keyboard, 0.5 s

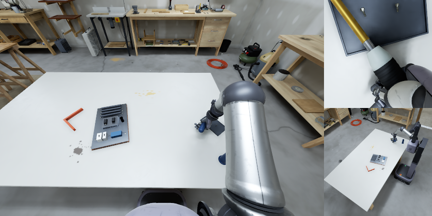R 220 609 383, -73 62 27, 46 75 -47, 0, tips 14 55 98, 18 60 105, 4 32 102, -10 44 100. Base. Head 0 50. Camera 1406, 0 76 65, 100 0 0

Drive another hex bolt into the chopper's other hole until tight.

> d3 w3 middle 0 -1 -1
